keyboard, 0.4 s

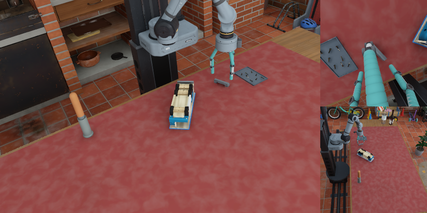R 224 850 1269, -3 100 -4, -66 -5 -75, 108. Base. Camera 906, -8 63 77, 99 13 0

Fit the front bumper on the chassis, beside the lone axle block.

> a1 f24
